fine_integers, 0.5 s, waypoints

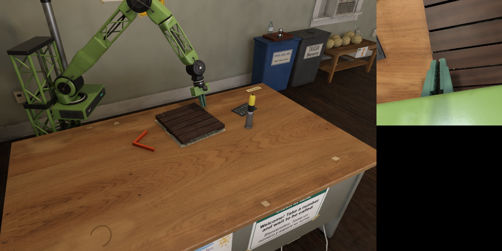R 896 -36 74, 24 -24 -94, -73 -68 -1, 6. Base. Camera 927 -1421 876, -8 83 -56, 100 9 -1
89550,-3555,7432,27256,-11816,4851,604,0,0,0

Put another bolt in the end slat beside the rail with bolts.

70592,-11350,8921,28930,-14025,-2796,0,8,18,-1
